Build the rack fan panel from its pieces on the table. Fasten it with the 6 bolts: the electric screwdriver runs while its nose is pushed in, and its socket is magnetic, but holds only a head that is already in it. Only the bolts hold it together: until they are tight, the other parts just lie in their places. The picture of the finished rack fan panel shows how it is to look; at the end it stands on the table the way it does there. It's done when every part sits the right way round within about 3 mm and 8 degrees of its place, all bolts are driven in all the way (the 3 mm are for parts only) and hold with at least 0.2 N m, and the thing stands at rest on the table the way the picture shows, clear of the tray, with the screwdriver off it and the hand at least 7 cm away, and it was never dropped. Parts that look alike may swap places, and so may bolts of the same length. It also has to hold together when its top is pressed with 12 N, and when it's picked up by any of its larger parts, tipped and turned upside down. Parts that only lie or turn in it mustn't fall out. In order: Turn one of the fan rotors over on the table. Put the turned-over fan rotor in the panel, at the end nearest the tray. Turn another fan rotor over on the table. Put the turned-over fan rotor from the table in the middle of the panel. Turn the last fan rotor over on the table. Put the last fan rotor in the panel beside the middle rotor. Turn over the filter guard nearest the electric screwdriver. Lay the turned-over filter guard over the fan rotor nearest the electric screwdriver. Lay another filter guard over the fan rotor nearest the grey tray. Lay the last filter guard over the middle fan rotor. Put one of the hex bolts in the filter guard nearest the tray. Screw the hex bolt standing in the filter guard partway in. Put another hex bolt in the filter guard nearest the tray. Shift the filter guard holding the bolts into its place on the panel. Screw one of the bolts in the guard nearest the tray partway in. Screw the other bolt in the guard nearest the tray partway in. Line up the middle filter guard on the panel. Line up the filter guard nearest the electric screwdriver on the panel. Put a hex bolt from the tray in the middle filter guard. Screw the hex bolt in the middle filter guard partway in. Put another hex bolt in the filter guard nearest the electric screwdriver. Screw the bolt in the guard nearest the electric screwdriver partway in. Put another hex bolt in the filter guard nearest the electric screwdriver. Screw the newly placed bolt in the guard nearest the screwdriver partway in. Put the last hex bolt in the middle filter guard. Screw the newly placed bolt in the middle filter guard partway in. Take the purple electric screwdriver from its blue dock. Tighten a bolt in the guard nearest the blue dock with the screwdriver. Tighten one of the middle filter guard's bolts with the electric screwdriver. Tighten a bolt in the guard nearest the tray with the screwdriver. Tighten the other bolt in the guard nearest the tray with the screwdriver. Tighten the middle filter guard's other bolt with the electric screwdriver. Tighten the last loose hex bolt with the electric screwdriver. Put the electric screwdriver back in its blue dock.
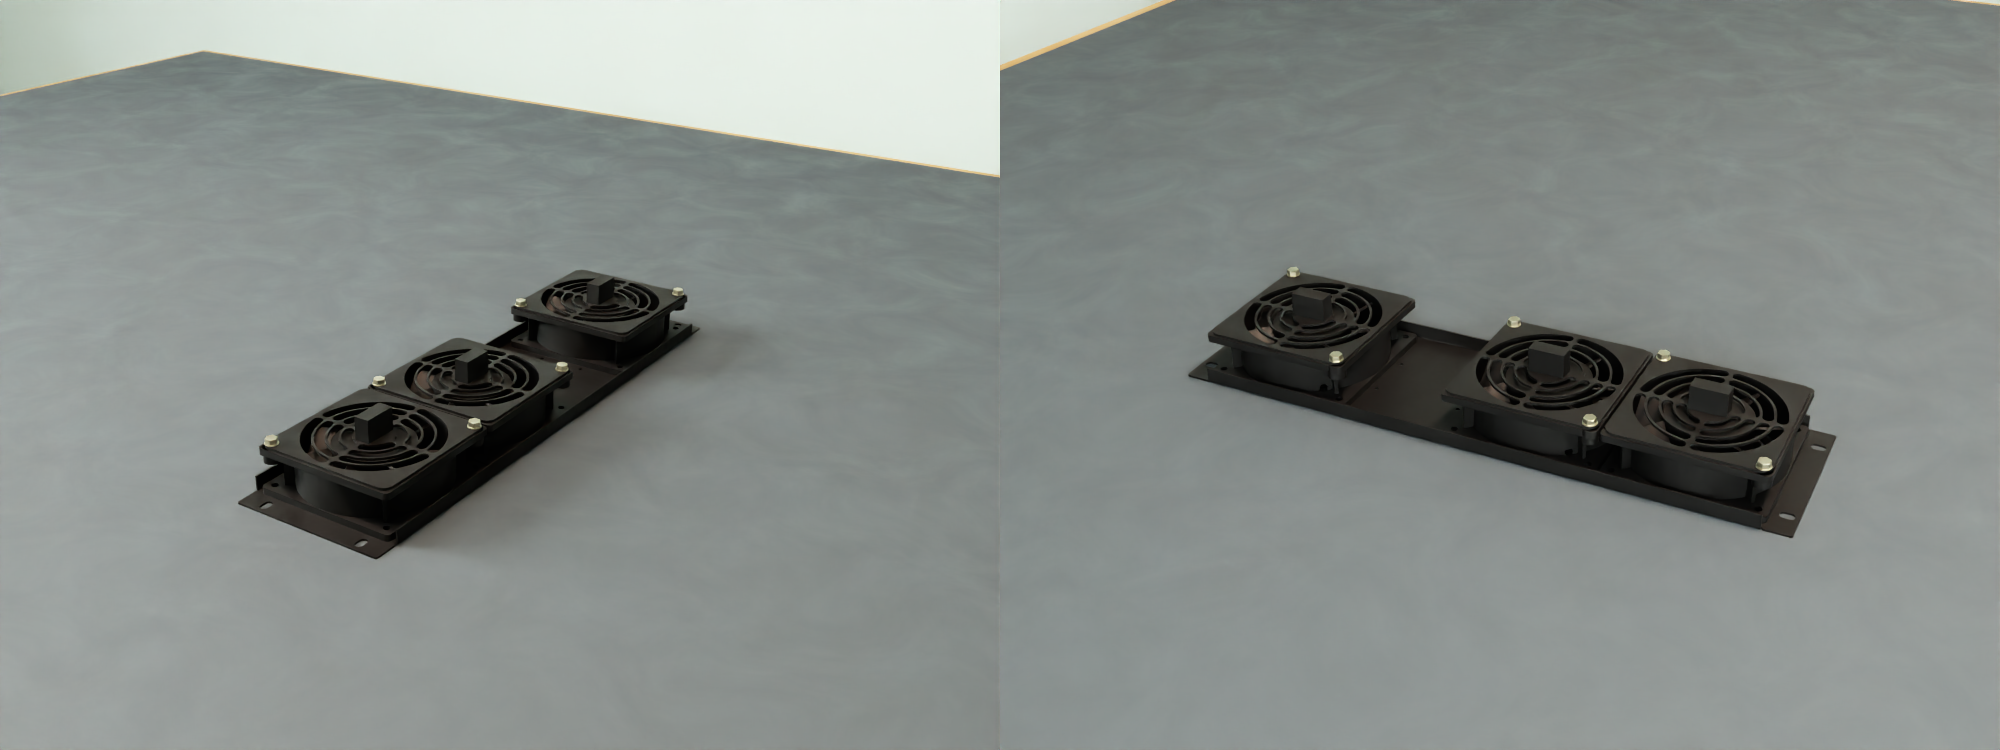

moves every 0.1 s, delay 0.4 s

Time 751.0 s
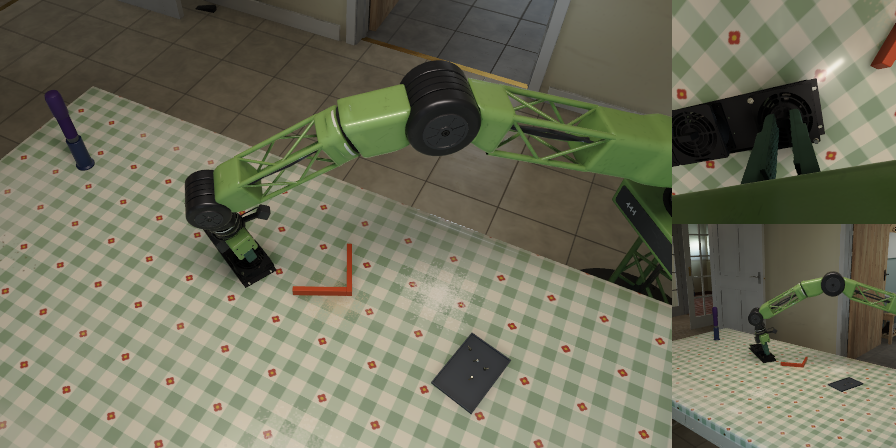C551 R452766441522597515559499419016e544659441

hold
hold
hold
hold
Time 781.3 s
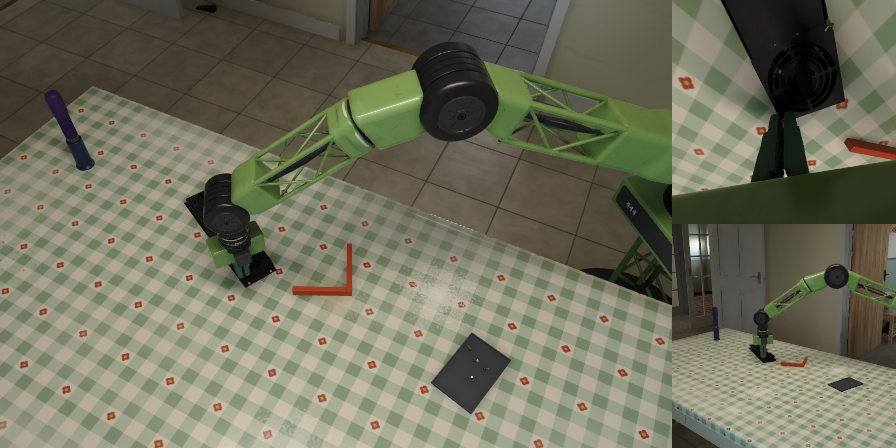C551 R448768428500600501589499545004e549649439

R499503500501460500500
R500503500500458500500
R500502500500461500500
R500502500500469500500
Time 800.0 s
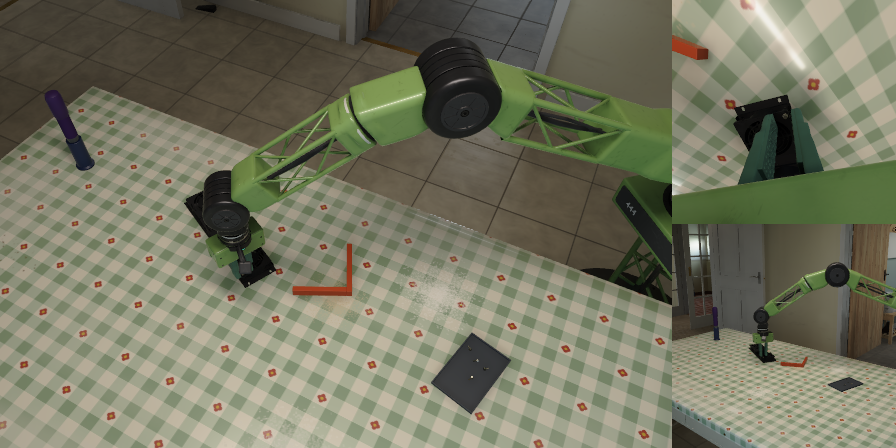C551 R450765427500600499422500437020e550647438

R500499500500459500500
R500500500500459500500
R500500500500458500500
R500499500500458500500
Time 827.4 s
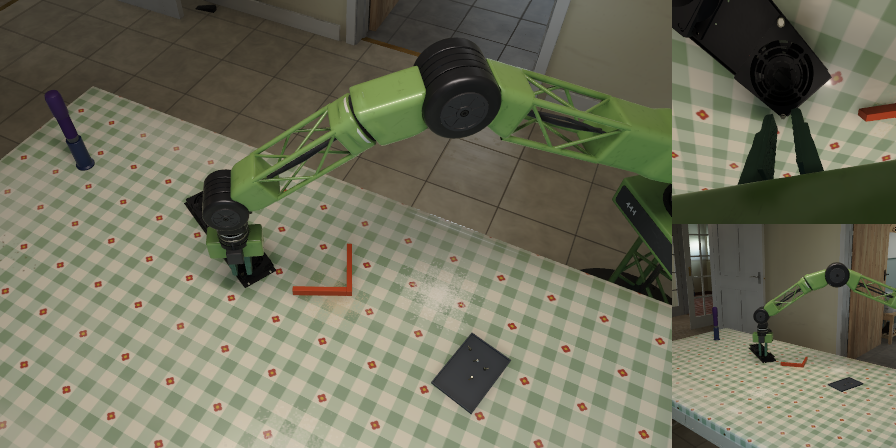C551 R448765428501600501600499505020e549647439

R500501500500459500500
R501500499500462500500
R501499499500468500500
R500499500500477500500
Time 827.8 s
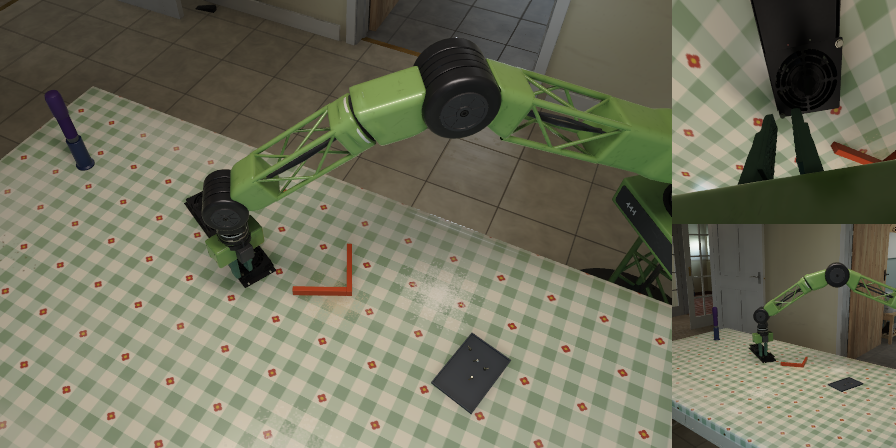C551 R447765428500600501573499568020e549647439

R500500500500489500500
hold
hold
hold
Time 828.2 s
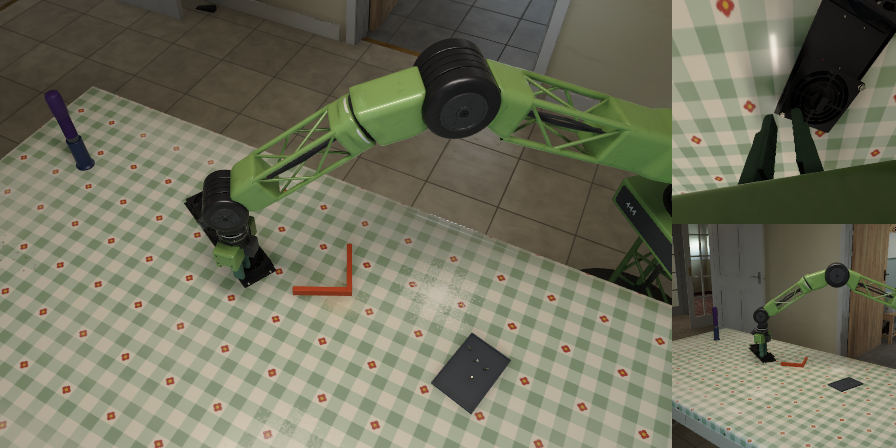C551 R448765427500600500526500596020e549647438

hold
hold
hold
hold
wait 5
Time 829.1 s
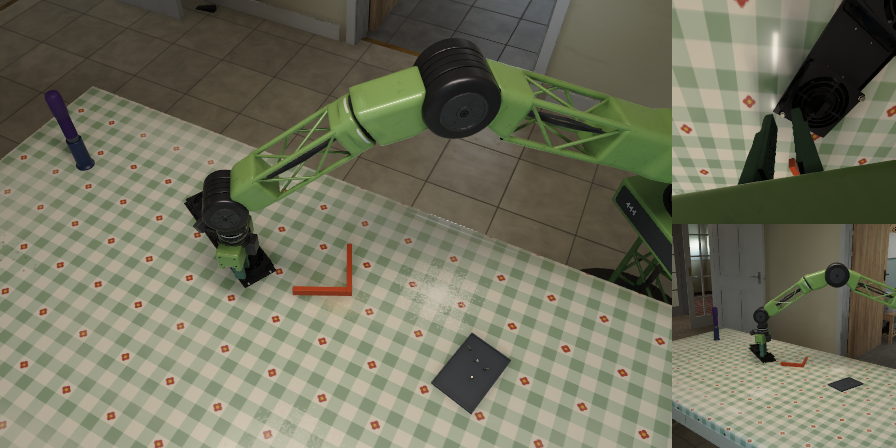C551 R448765427500600500517500599020e549647438

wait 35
R500500500500500500495
R499502499
R498504499
R499505500
R500504500500500500497
R500503500
R500503500
R500502500
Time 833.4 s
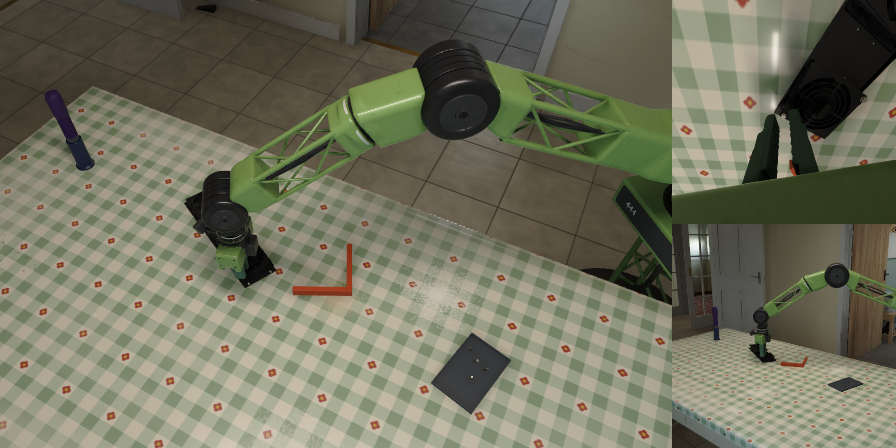C551 R447765427500600500517500599015e549648438

R500502500
hold
R500501500
hold
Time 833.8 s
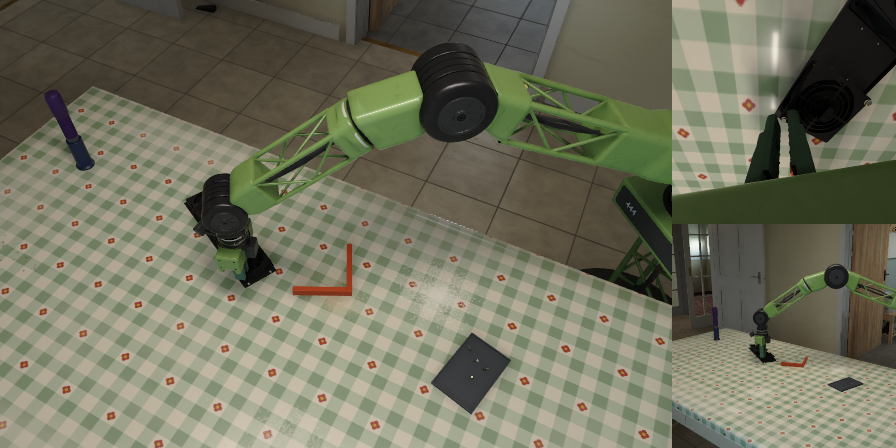C551 R447767427500600500517500599012e549649438

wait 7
R500500500500500500488
hold
hold
hold
hold
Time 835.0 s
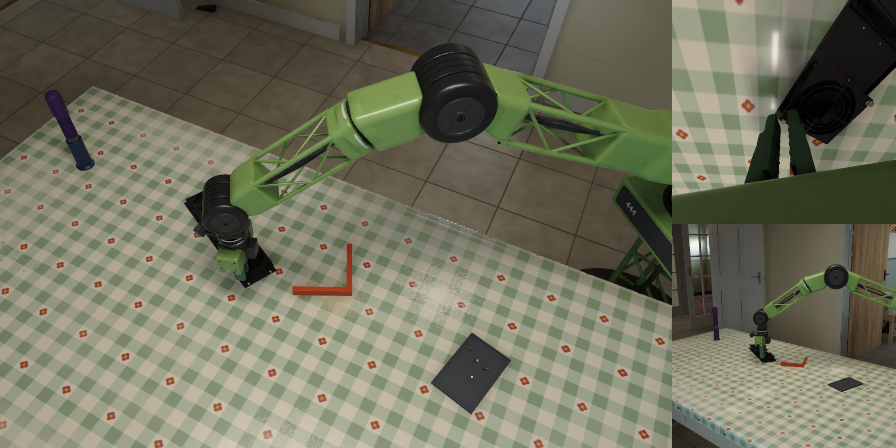C551 R447768427500600500517500599012e548649438

hold
hold
hold
hold
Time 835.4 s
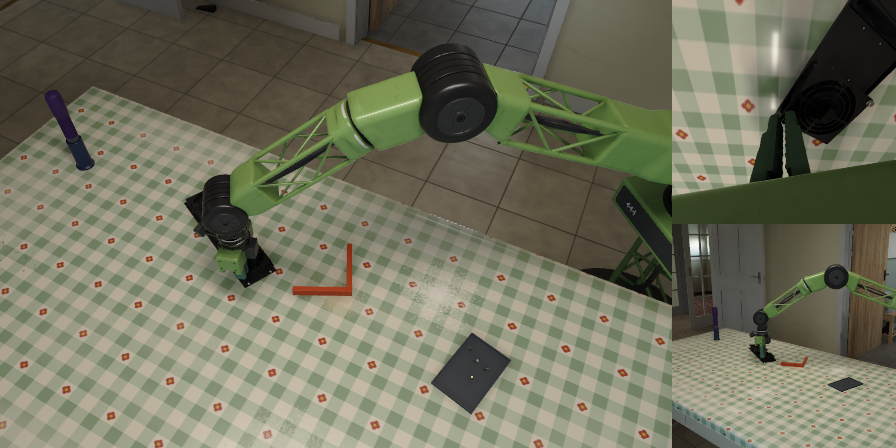C551 R447768427500600500517500599006e548649438

hold
hold
hold
hold
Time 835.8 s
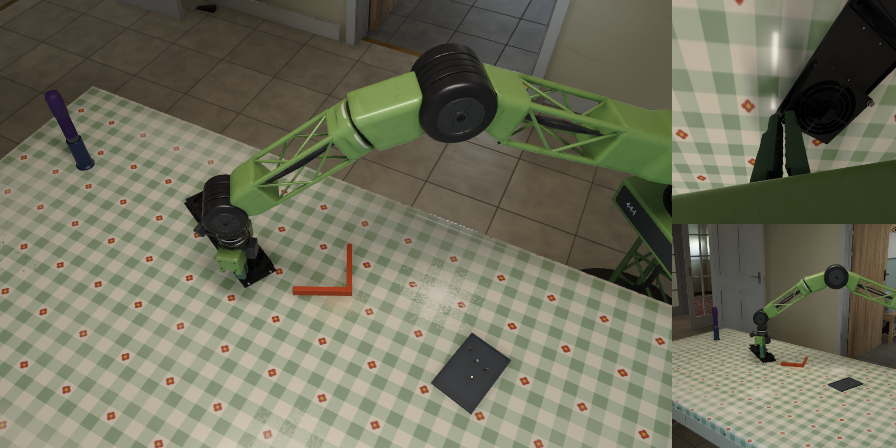C551 R447768427500600500517500599006e548649438

hold
hold
hold
hold
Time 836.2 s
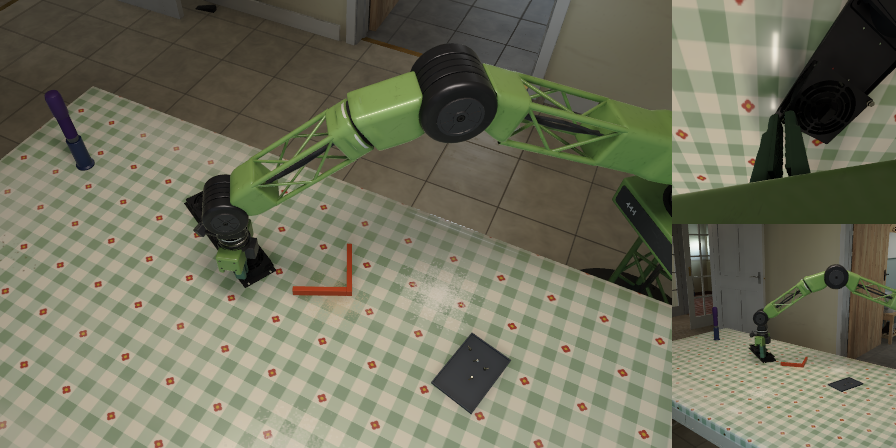C551 R447768427500600500517500599006e548649438

hold
hold
hold
R499501500
R499502500
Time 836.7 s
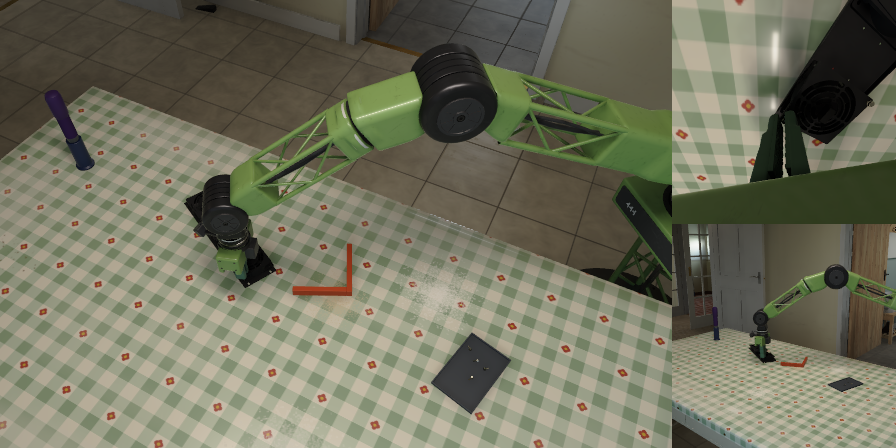C551 R447768427500600500517500599006e548649438

R499502500500509500500
R499503500500521500500
R499502500500531500500
R499502500500537501500
R499502500500540501500
R500502500500541500500
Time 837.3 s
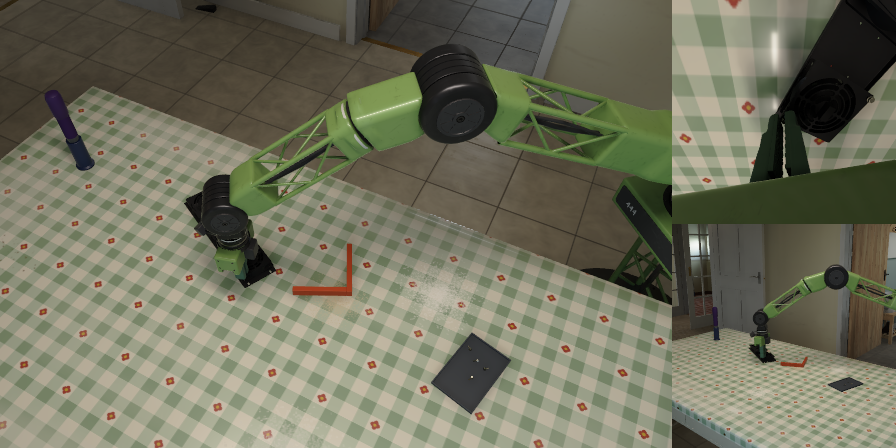C551 R447768427500600501526499597006e548649438

R500502500500541500500
R500503500500541500500
R500503500500541500500
R500503500500541499500
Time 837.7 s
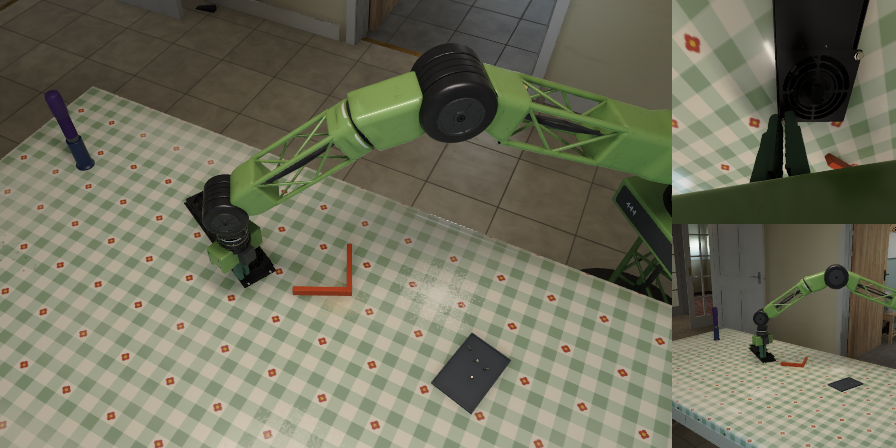C551 R447768427500600501572499569006e548649438

R500503500500541500500
R500503500500541500500
R501503500499540500500
R501502500499535500500
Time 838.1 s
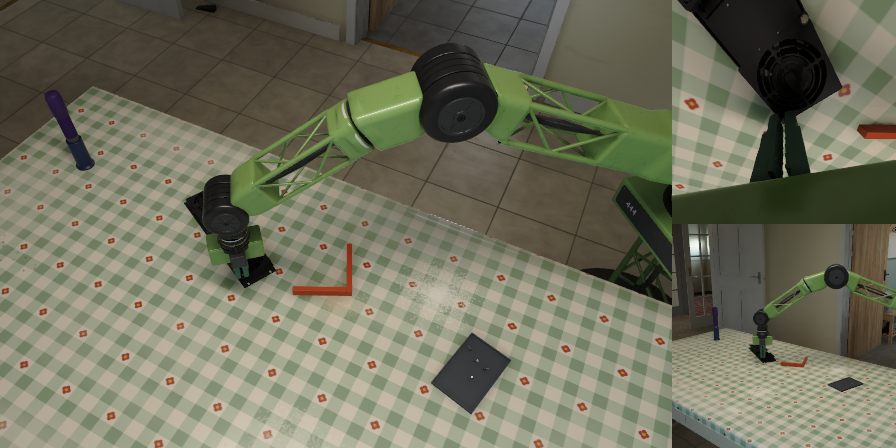C551 R447768428501600501599499515006e548649438

R501502500500528500500
R501502500500517499500
hold
hold
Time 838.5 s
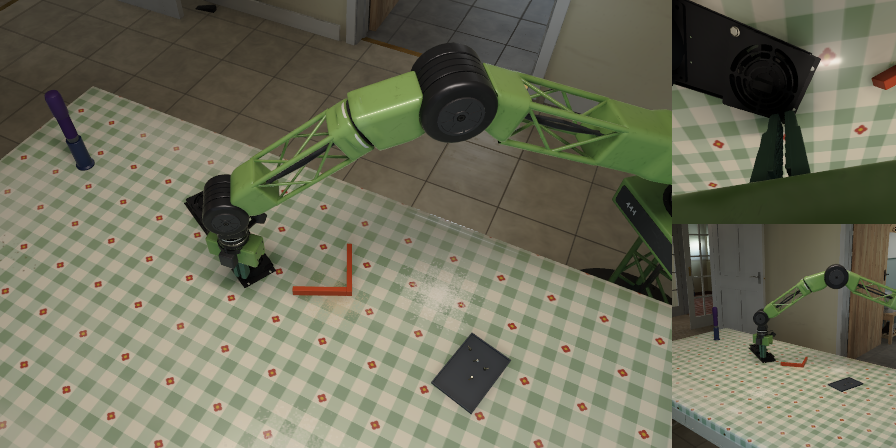C551 R448768428501600500591499458006e549649438

hold
hold
hold
hold
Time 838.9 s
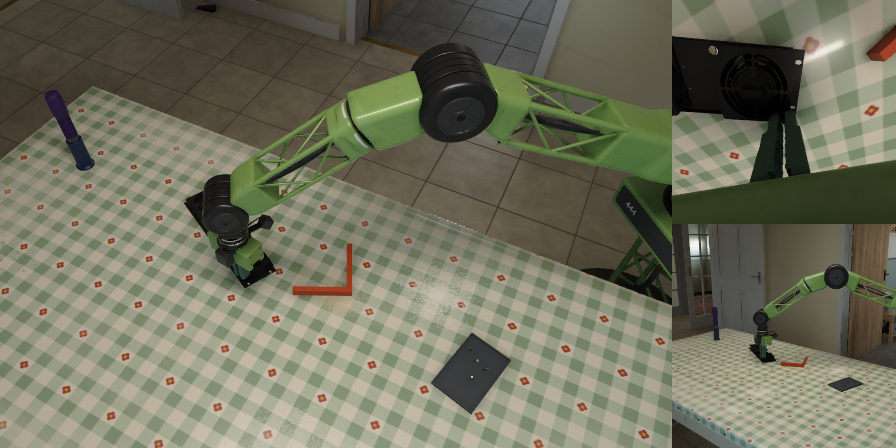C551 R449768429502600500580499440006e548649438

hold
hold
hold
hold
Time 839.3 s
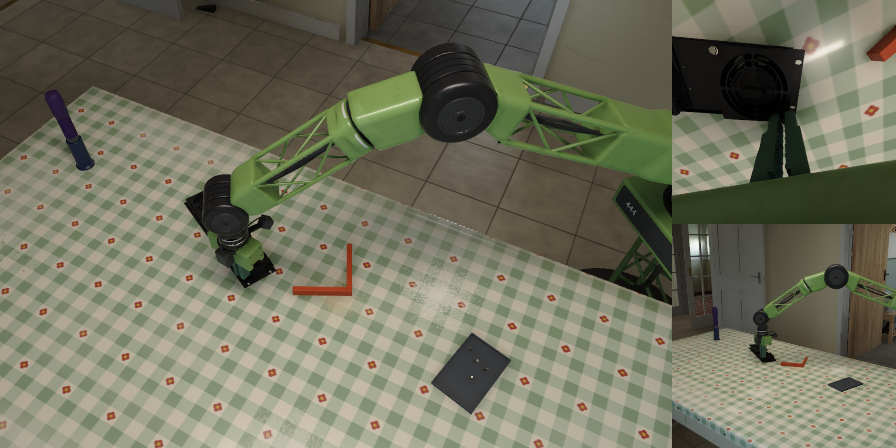C551 R449768429502600500580499440006e548649438

hold
R500502500500508500500
R500502499500518500500
R501502499500528500500
R501502499500536500500
R501502500500541500500
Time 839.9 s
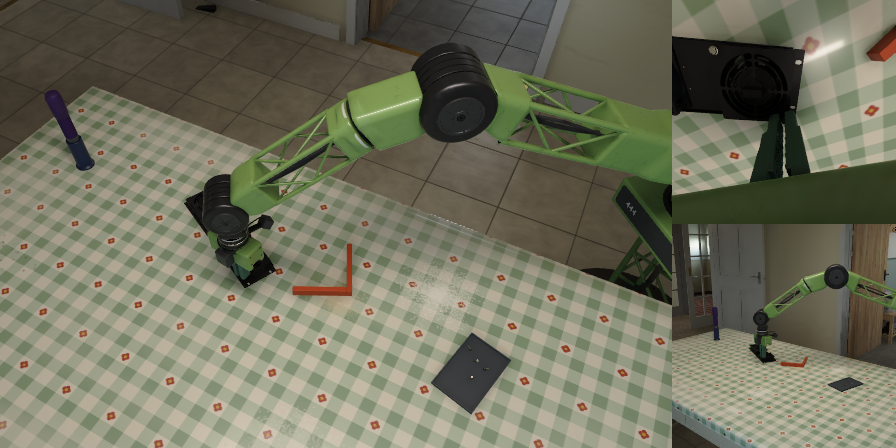C551 R449768429502600500580499440006e548649438

R501502500500542499500
R501502499500542499500
R501502499500543500500
R500502500500543500500
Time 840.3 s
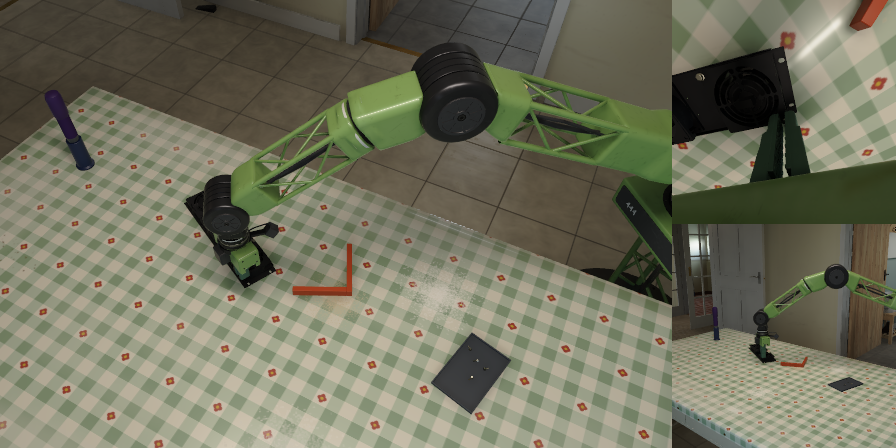C551 R449768428501600500558499419006e549649438

R500502500500542500500
R500502500500542500500
R499502499500542500500
R499502500499542500500
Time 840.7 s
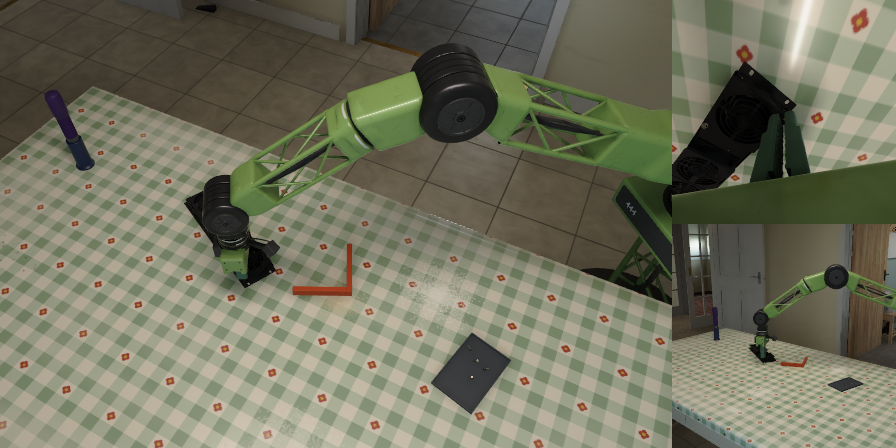C551 R450768428502600500492500400006e549649438

R499502500500542500500
R500502500500543500500
R500502500500543500500
R500502500500542500500
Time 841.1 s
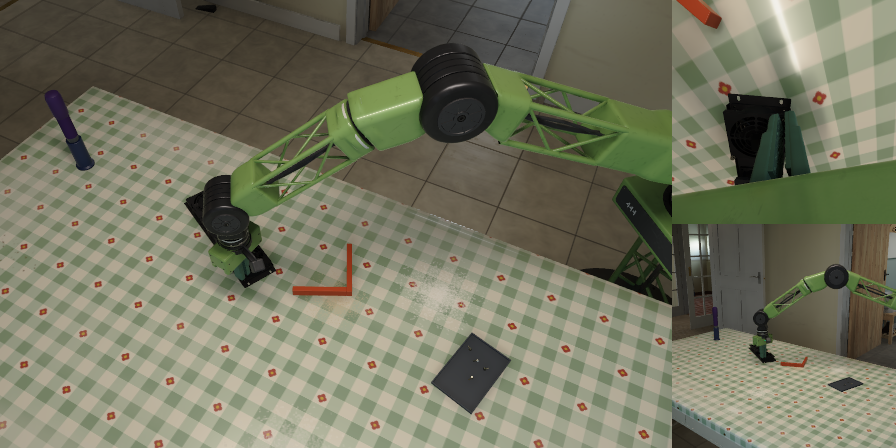C551 R450768427501600499435500424006e548649438

R500503501500542500500
R500503501500542500500
R500503501501542500500
R501502501501542499500
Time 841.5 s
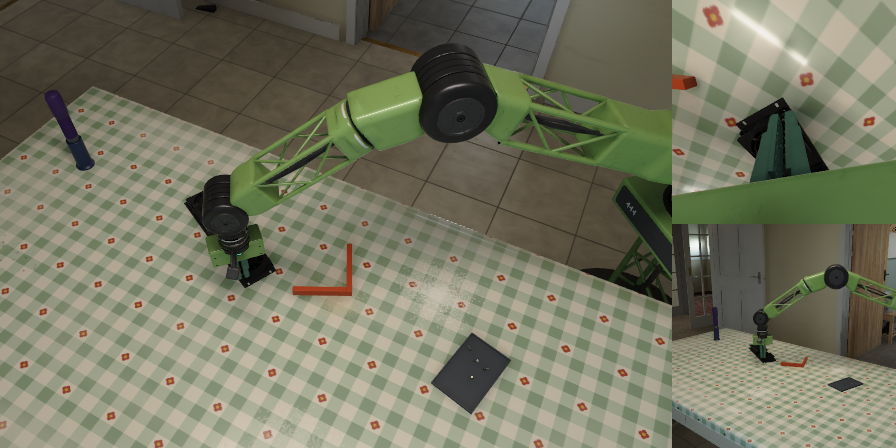C551 R449768426501600498403500477006e548649438

R500502500500542500500
R500502501500542500500
R500503501500541500500
R500503501500535500500
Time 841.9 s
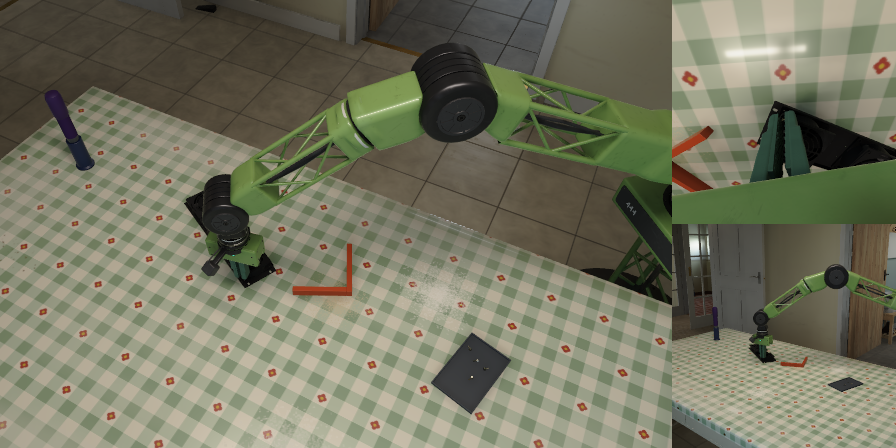C551 R449768426500600498405500531006e548649438

R500503501501526499500
R500503500501514499500
R500503500500505500500
hold
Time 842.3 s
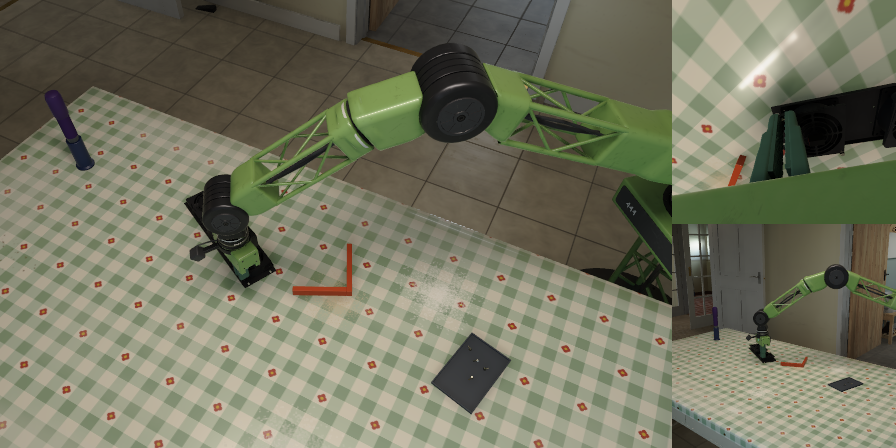C551 R448768426499600499440500580006e549649438

hold
hold
hold
hold
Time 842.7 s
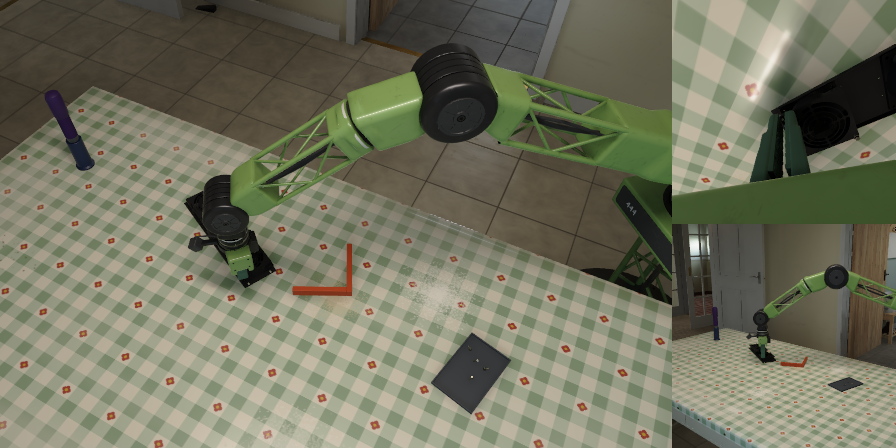C551 R448768426499600500468500595006e548649438

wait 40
R500502500
R500501500
hold
R500501500500500500514
R500501500500500500505
hold
hold
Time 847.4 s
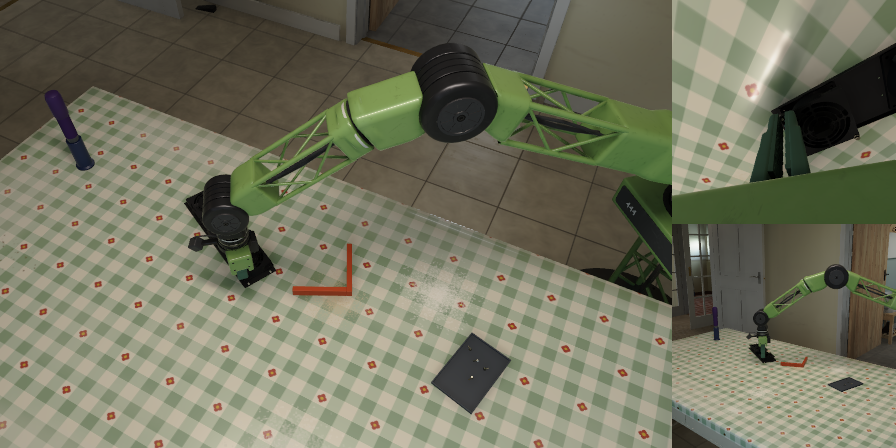C551 R448768426499600500469500595006e548649438

hold
hold
hold
hold
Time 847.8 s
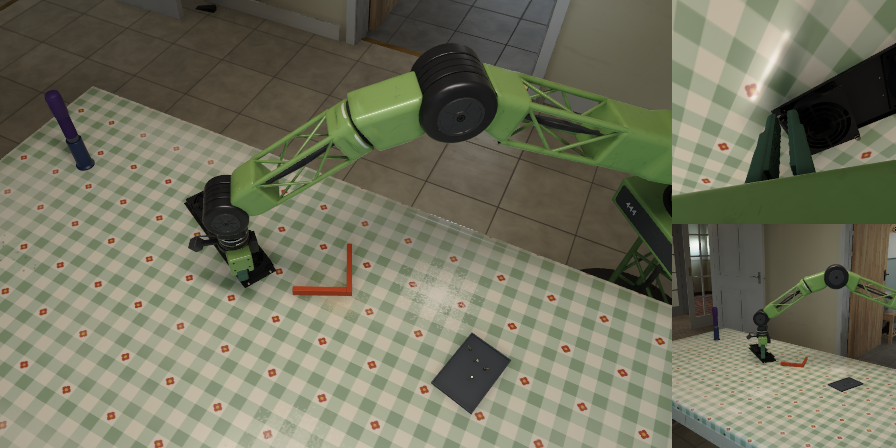C551 R448768426499600500469500595011e548649438

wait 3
R500499500
R500493500500499500500
R500485501500497500500
R500483503500489501500
R500487504500479502509
R501492505500471501500
R501495506500467501500
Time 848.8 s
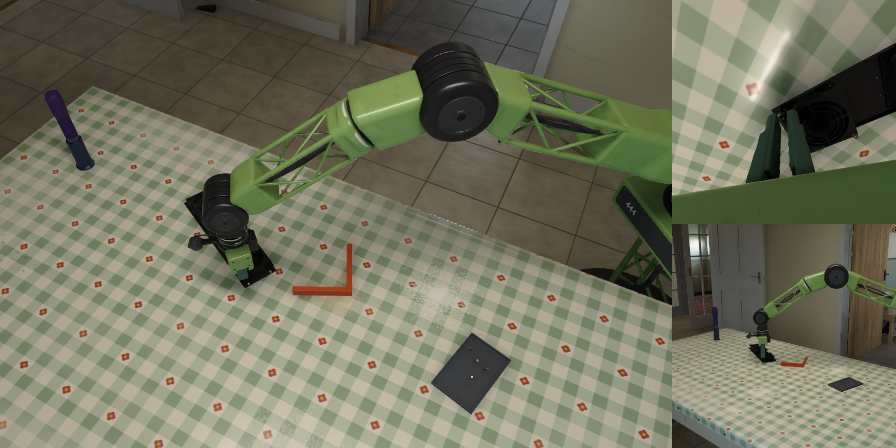C551 R448766426499600500468500595011e549648438

R501495506501466501500
R501495506501466500500
R501495506501466500500
R500497507501466500500
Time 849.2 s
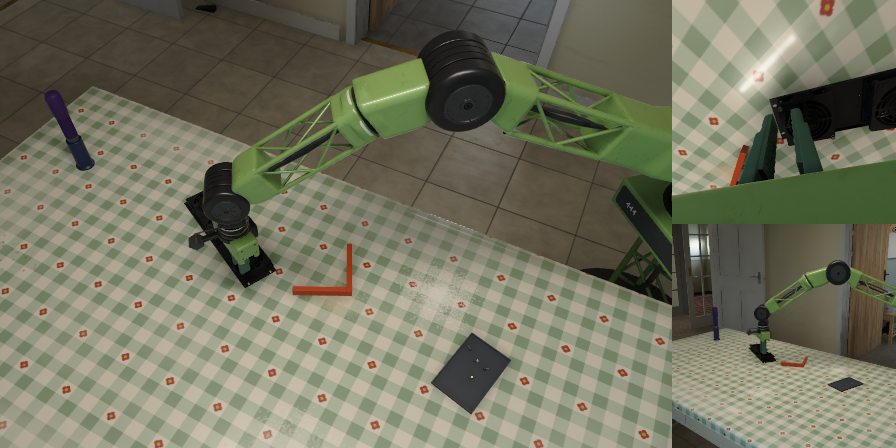C551 R448761428498600499438499579020e551644439

R501496506501466500500
R501498506501465500500
R501498507500465501500
R501498507500466500500
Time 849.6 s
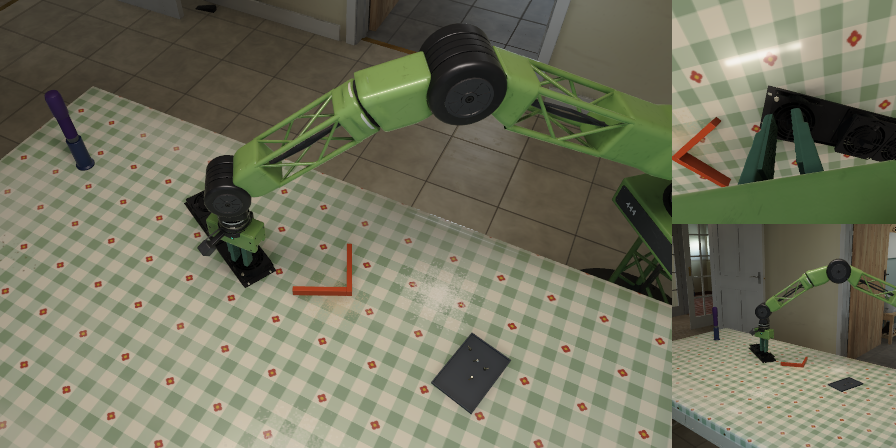C551 R449759431497600499408498538020e551642441

R502498506501466500500
R501498506501466500500
R501498506501466500500
R501499506501466500500
